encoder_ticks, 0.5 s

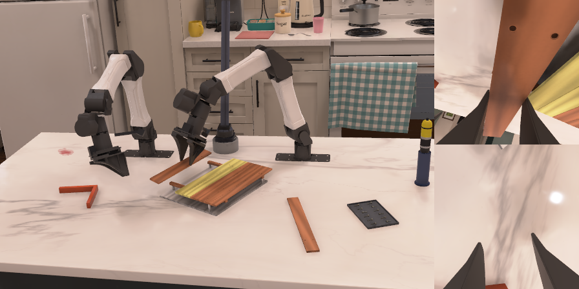R joints -6 11 104 48 71 49, 423 -254 851, 31 29 -91, 73 54 42, 50. L joints 55 17 95 34 100 34, 322 -70 856, 46 -35 -82, 36 91 -20, 34. Camera 2036 417 1634, -90 -20 -38, -19 98 -6
1975,2172,3235,2592,2860,2607,50,2678,2240,3134,2432,3187,2440,34

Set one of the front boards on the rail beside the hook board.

1991,2134,3233,2759,2999,2508,50,2767,2238,3162,2542,3327,2398,30
